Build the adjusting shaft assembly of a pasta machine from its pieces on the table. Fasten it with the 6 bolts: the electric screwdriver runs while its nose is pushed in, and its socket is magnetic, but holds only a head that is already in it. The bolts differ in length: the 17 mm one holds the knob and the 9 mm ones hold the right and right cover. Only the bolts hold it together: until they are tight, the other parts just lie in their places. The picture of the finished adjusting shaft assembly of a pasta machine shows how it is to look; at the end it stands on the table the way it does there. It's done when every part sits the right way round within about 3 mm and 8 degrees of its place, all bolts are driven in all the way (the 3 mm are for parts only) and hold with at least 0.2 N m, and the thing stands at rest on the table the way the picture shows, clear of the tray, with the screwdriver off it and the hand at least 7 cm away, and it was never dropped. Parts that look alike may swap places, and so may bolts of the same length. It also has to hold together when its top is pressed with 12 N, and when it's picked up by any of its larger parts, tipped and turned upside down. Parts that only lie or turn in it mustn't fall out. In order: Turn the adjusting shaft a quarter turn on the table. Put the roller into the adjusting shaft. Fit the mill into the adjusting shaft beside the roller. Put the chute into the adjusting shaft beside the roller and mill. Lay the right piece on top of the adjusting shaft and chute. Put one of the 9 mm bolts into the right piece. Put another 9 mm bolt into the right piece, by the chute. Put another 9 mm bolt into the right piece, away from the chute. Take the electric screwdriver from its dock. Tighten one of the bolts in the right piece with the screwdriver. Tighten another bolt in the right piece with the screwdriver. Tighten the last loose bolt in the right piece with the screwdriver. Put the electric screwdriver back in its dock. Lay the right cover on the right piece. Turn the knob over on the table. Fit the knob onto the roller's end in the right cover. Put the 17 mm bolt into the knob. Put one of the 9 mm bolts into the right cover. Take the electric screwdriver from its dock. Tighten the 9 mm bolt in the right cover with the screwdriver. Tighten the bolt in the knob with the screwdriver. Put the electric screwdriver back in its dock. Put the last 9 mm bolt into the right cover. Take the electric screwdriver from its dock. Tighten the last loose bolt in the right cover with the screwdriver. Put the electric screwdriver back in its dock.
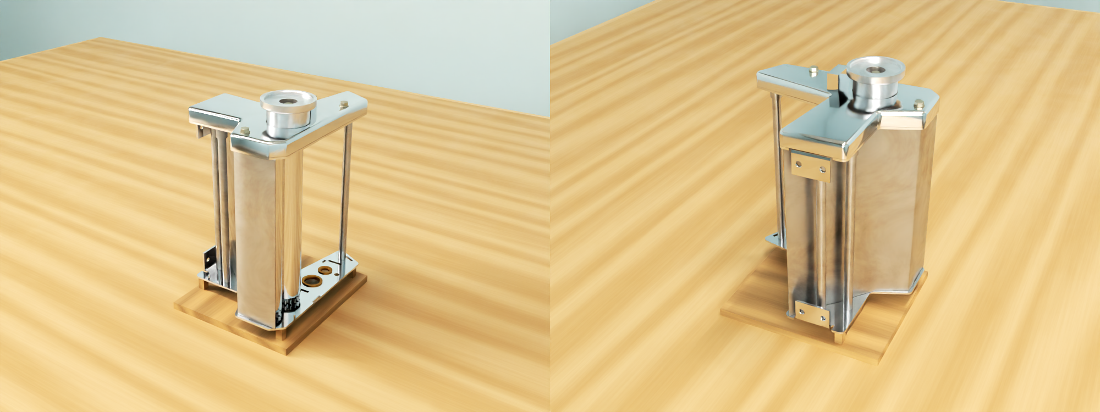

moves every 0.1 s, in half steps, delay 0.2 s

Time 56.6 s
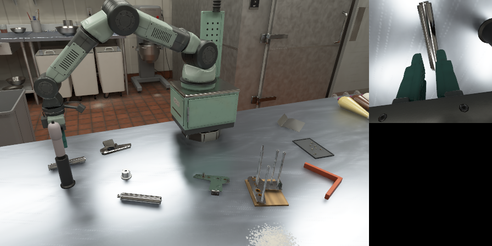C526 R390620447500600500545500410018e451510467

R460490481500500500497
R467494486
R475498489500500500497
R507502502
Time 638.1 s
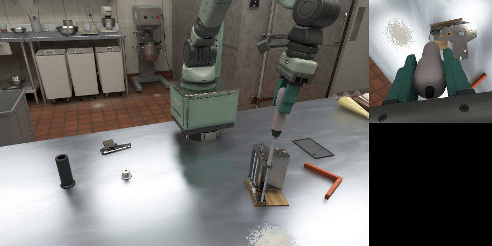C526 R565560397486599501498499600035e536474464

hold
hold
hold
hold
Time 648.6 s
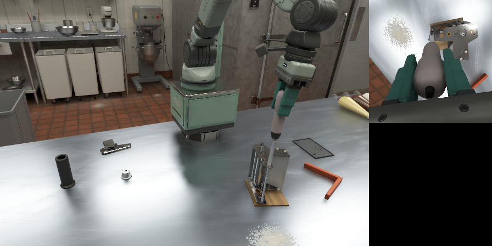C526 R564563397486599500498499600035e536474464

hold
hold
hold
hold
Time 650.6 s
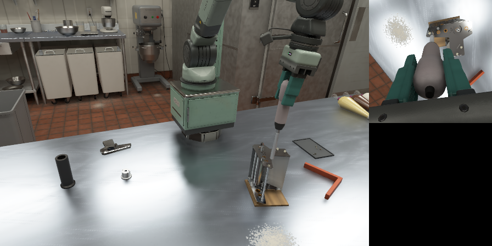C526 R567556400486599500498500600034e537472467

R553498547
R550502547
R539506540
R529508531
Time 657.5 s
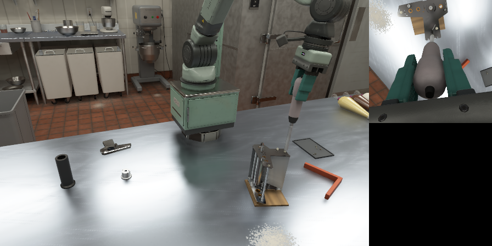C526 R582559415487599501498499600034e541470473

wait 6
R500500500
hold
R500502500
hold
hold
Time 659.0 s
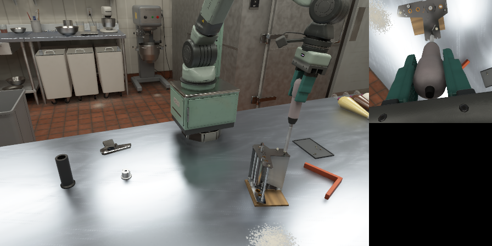C526 R582560415487599501498499600034e541470473

hold
hold
hold
hold
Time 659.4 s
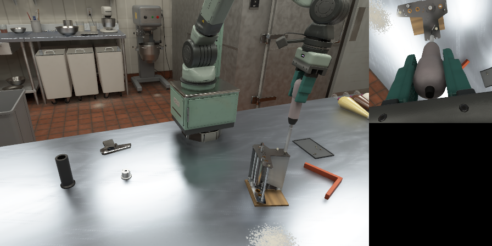C526 R582560415487599501498499600034e541470473

hold
hold
hold
hold
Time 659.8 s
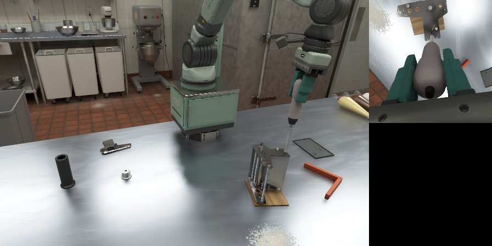C526 R582560415487599501498499600034e541470473

hold
R500498500497500500500
R500500500
hold
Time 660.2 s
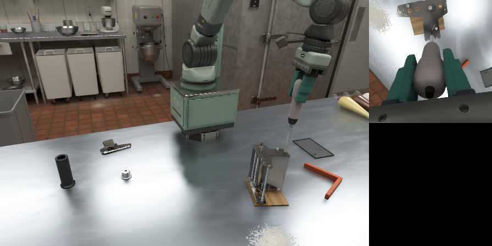C526 R582560415487599501498499600034e541470473

R500502500
R501502502
R501500504
R500500506
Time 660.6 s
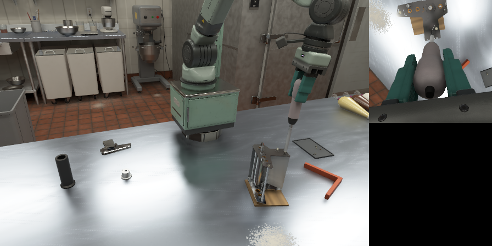C526 R582560415487599500498499600034e541470473

R498500504
R497502500
hold
R497500497
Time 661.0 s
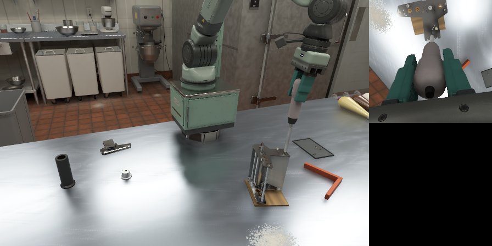C526 R582560416488599499497501600034e541470474

hold
R500500497
R502500496
R503500497
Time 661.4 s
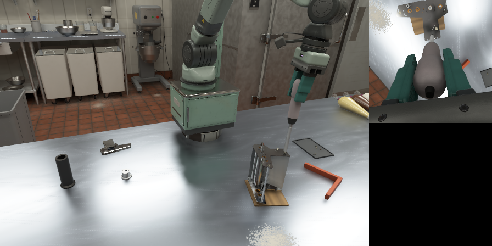C526 R582560416488599500497500600034e541470474

hold
R504500499
R504500502
hold
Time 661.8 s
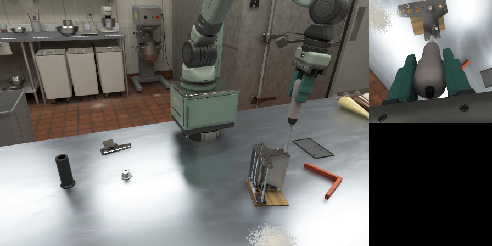C526 R582560415487599500497499600034e541470473

R503500503
R503500503
R501500504
R498500504
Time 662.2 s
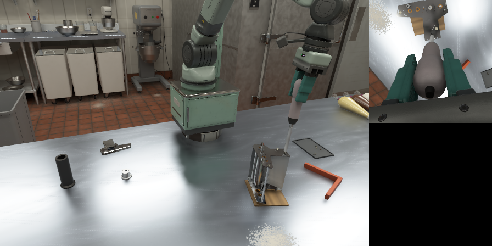C526 R583560416487599500498500600034e542470473

R497500503
R497500500
R500500497
hold
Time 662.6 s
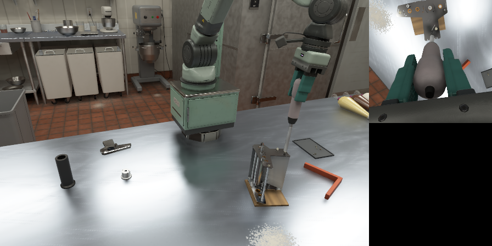C526 R582560416487599499497501600034e541470474

hold
hold
hold
hold
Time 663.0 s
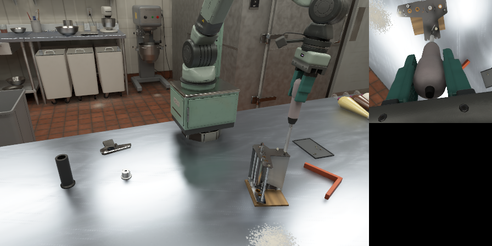C526 R582560416487599500497500600034e541470474

hold
hold
hold
hold
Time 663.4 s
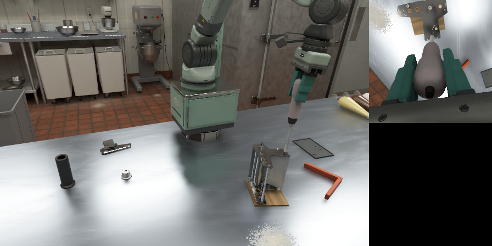C526 R582560416487599500497500600034e541470474

R499500498
R496502498
hold
R497502497
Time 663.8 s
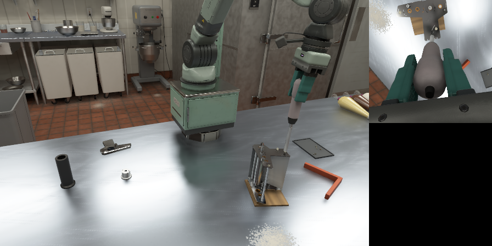C526 R582560416487599500497500600034e541470474

R500502497
R502502496
R503502497
R503502500
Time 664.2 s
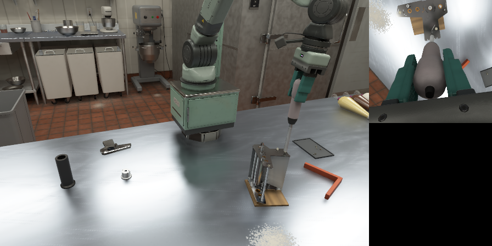C526 R582560415488599500498499600034e541470473

hold
R501500502
R503500503
R501500504
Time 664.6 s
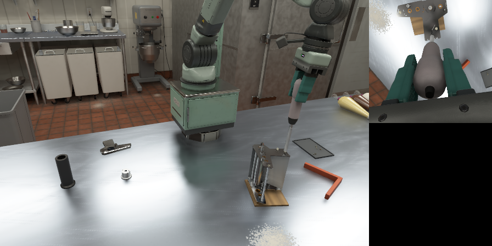C526 R582560415487599500497500600034e541470473

R500502503
R498502501
R497502503
R496502501
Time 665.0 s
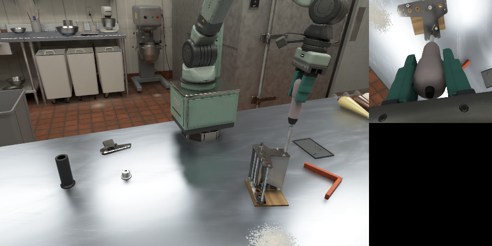C526 R583560416487599499498501600034e541470474

hold
R496500498
R497498497
R498500494
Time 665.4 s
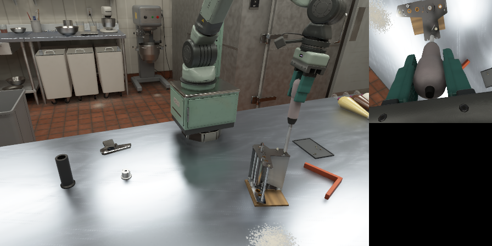C526 R582561416488599500497500600034e541470474

R500502497
R502502499
hold
R502502499
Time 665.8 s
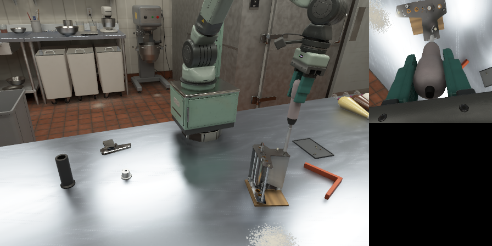C526 R582561416488599501498499600034e541470473

hold
hold
hold
hold
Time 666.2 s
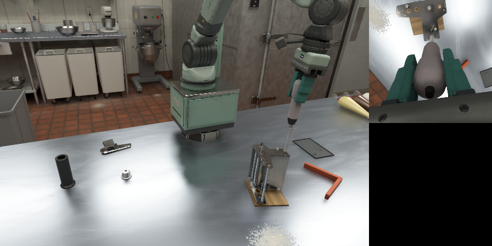C526 R582561416487599501497499600034e541470473

hold
hold
hold
hold
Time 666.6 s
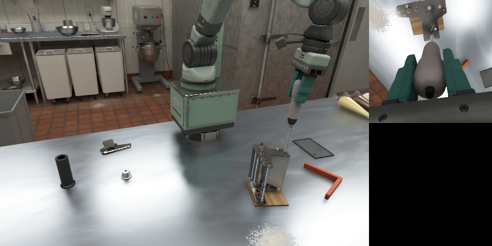C526 R582561416487599501498499600034e541470473

R500506500
hold
R500506497
R500506497
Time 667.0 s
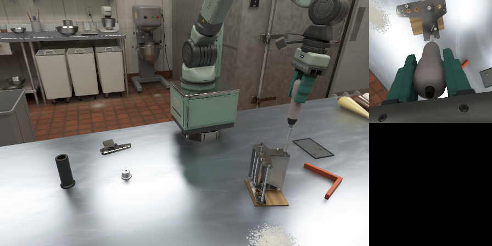C526 R582561416487599501498499600034e541470473

hold
R500506500
hold
R500506500
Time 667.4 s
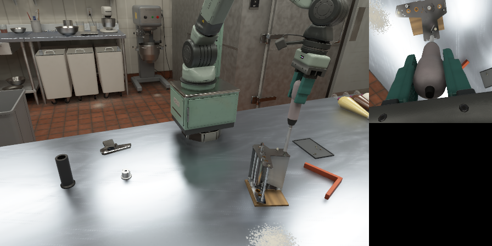C526 R582561416487599501498499600034e541470473

hold
R499508498
hold
hold
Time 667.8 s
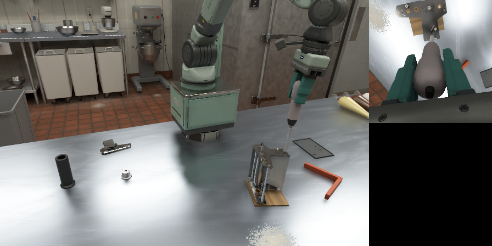C526 R582561416487599501497499600034e541470473

hold
hold
R502506499
hold
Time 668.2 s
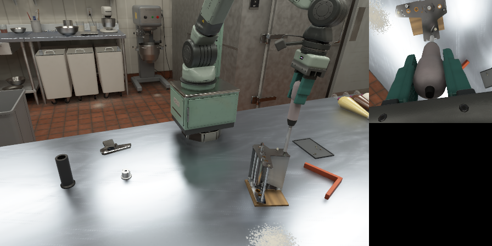C526 R582562416488599501497499600034e541470473

R500508500
hold
hold
hold
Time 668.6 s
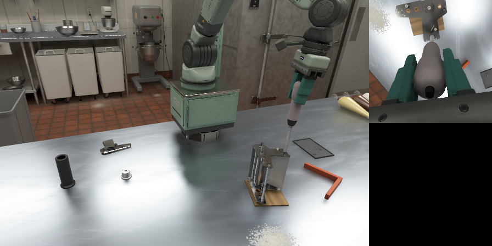C526 R582562416487599501497499600034e541470473

hold
hold
hold
hold
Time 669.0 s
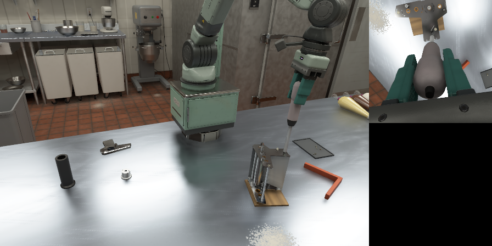C526 R582562416487599501497499600034e541470473

R499508498
hold
hold
hold
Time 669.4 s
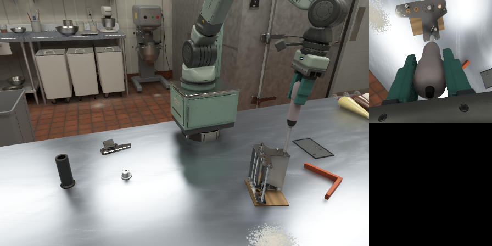C526 R582562416488599501497499600034e541470473

hold
hold
hold
R502508499
